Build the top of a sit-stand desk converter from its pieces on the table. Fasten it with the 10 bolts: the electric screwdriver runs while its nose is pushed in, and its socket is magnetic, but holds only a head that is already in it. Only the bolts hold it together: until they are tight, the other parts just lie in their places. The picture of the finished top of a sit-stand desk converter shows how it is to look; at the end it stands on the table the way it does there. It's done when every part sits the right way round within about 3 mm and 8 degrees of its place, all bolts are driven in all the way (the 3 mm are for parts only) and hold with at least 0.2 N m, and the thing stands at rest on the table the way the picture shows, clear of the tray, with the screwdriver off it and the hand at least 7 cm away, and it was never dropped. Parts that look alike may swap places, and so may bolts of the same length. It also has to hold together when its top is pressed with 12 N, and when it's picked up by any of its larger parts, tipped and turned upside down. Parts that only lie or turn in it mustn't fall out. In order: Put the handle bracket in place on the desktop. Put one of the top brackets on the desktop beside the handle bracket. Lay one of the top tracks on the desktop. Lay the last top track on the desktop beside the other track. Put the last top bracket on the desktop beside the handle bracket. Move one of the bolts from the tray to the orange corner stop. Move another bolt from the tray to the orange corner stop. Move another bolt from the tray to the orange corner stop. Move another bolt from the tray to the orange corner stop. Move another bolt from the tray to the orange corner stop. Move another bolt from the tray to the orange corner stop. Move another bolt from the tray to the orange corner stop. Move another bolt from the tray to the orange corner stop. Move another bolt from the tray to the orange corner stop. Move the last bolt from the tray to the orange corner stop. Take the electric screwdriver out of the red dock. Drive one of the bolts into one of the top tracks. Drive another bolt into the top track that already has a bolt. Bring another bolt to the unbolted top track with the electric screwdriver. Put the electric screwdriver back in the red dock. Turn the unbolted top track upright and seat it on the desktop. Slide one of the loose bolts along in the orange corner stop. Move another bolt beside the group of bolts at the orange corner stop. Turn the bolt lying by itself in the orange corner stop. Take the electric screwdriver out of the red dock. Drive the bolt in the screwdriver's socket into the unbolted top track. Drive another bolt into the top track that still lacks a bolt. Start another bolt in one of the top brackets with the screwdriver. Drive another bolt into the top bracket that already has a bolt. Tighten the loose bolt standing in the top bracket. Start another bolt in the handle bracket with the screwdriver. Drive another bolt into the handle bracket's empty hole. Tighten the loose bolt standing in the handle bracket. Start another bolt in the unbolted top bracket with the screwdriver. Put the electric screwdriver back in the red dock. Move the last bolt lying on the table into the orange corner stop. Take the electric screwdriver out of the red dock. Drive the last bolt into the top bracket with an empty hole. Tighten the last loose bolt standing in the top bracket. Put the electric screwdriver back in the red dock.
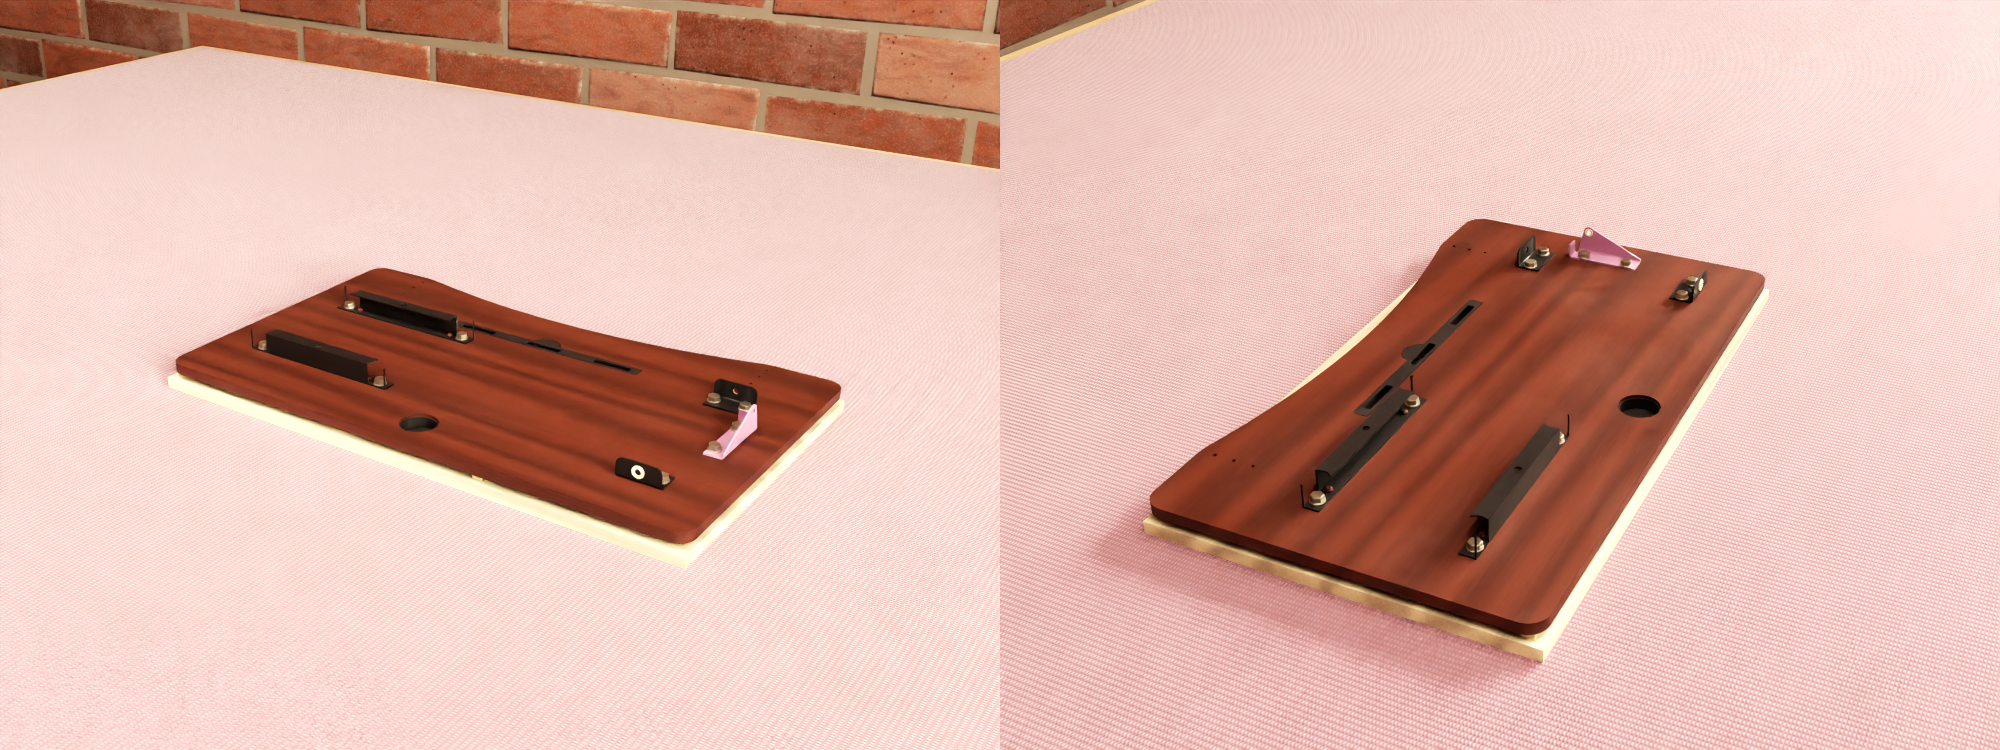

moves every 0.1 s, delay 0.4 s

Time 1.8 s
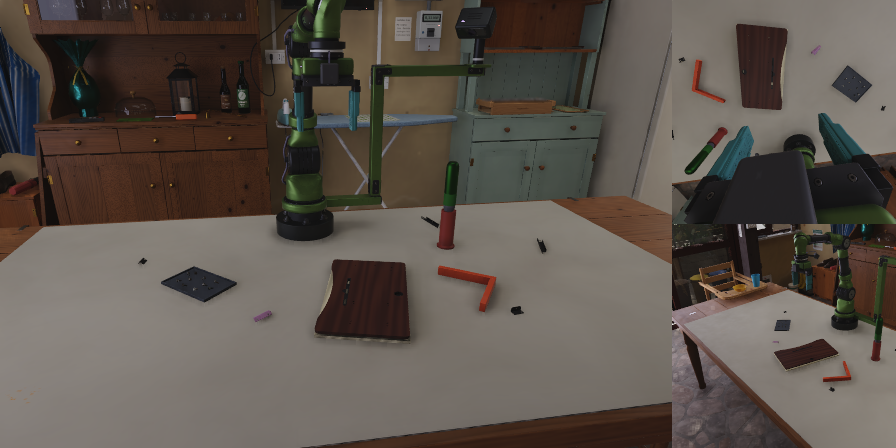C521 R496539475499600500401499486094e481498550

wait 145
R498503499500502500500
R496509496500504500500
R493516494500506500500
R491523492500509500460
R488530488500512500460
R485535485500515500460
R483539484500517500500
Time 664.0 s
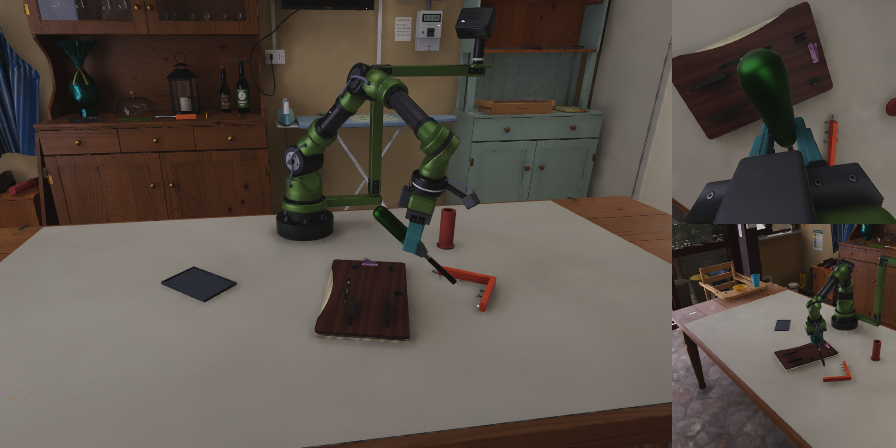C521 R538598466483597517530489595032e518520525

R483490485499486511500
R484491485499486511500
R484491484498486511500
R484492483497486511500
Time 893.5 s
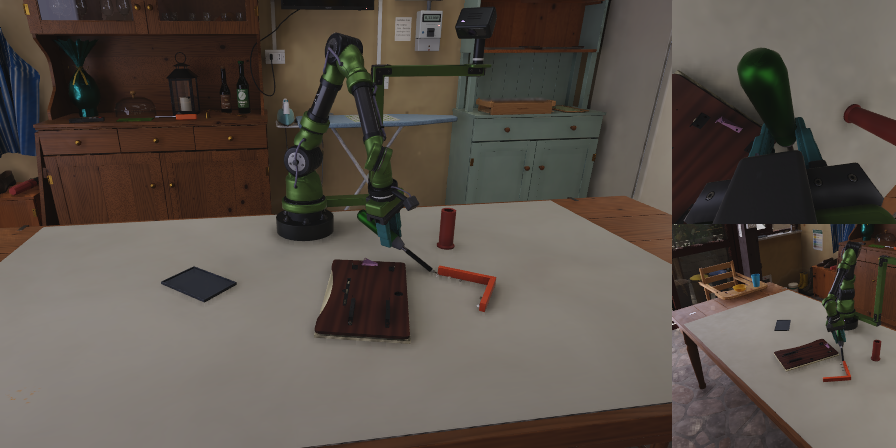C521 R535614509519596521564471571032e506503548

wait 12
R500499500499499502500
R499498500497497503500
R499498500494495504500
R499499500491494506500
R498499499489492507500
R498499499488491507500
R499499499489492507500
R500499499491494506500
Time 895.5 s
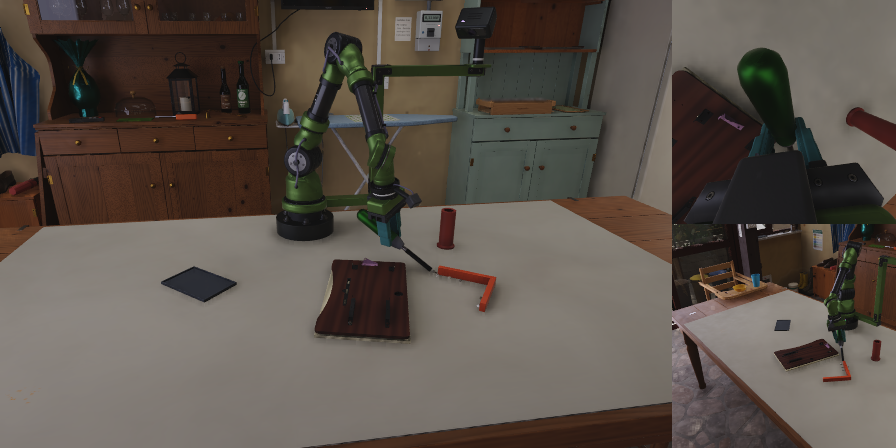C521 R535614509515597517562477575032e505503550

R500500499494496503500
R501501499
R501501500
hold
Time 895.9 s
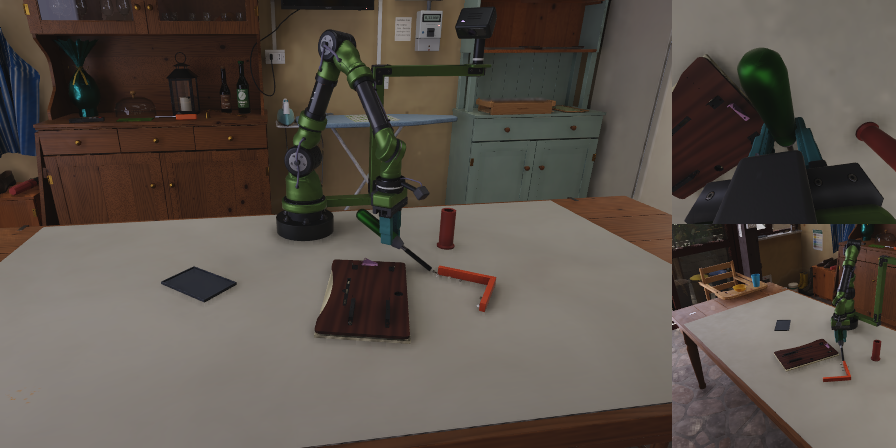C521 R534614509503600501553497585032e501501553

hold
R500499500500500501500
hold
hold
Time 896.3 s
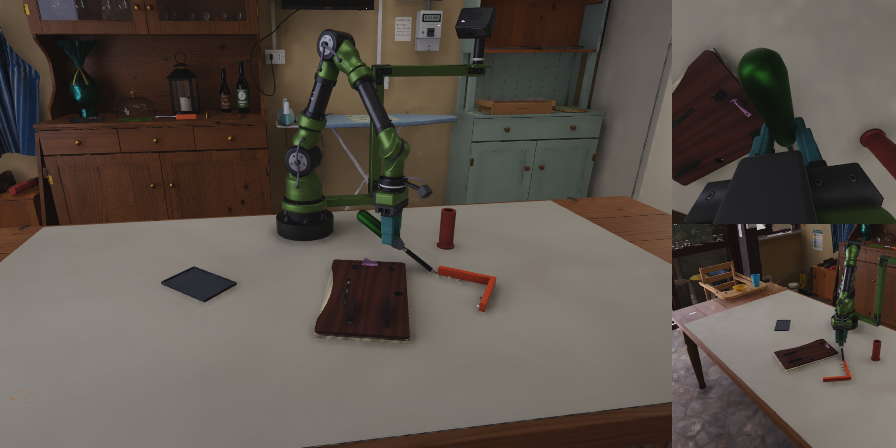C521 R535614508501600496550503587032e501501553

R500500500
hold
hold
hold
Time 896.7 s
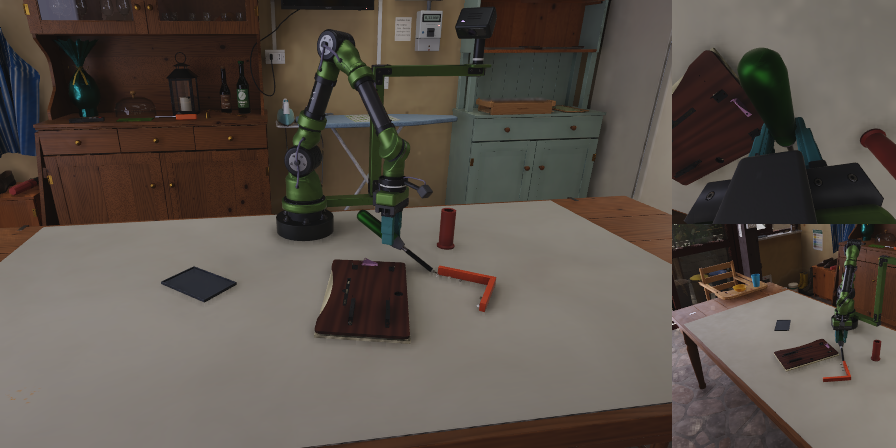C521 R535614508500600496550504586032e501501553

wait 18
R500499499
R501499498
R502499498
R503500498
R503500498
R502499499
hold
R502499500
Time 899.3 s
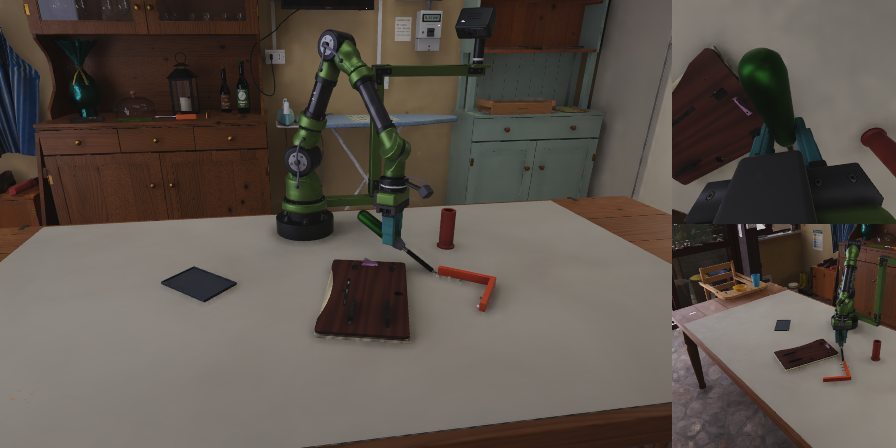C521 R535614508500600496550504586032e502501553

R501498499
hold
R501498499
hold
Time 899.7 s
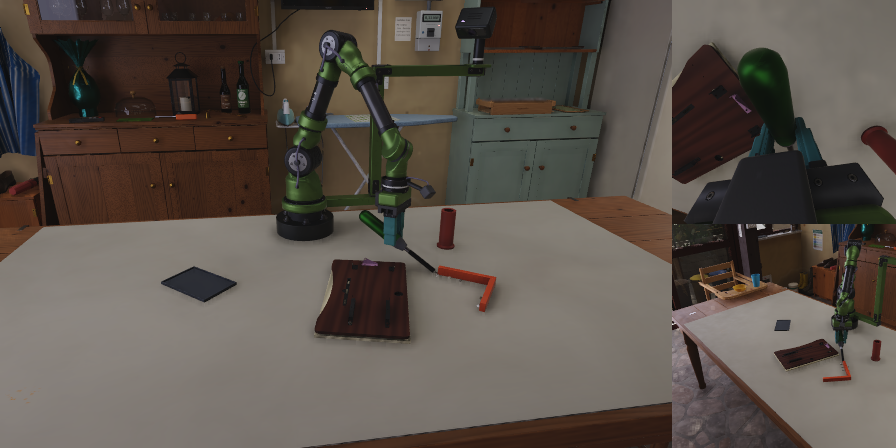C521 R536614507500600496550504586032e502501553

R501497499
hold
hold
hold
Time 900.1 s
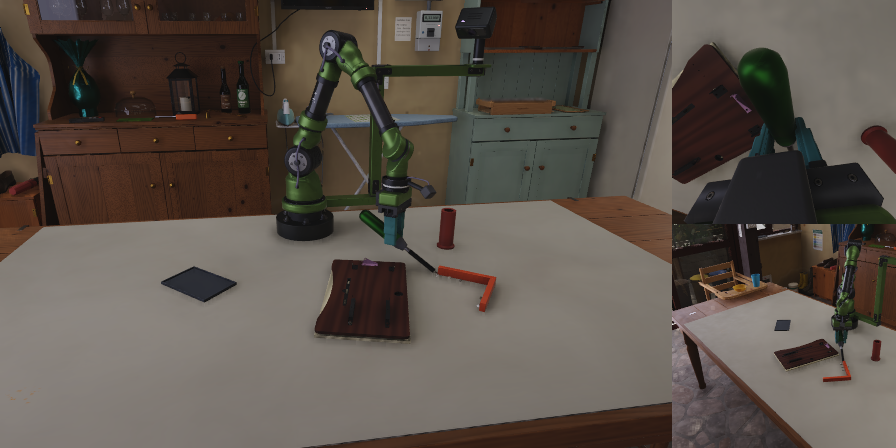C521 R536614507499600496550504586032e502501552

R499501501
R497501502
R495500503
R496499502
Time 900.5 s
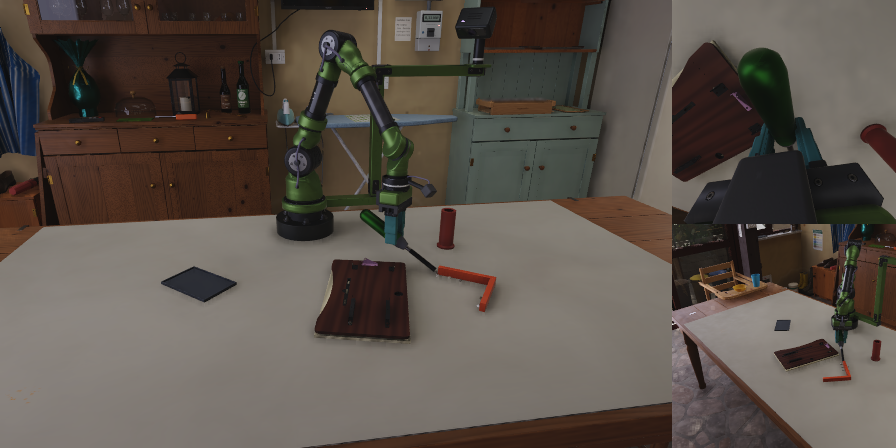C521 R537613507500600496550504587032e502501553

R497499501
R499499501
hold
hold
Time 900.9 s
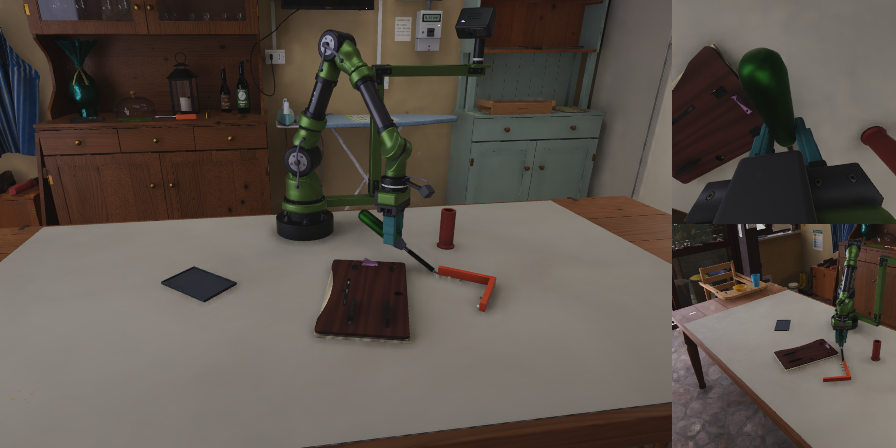C521 R535614508500600496550504586032e501501553

Re497499496
hold
hold
hold
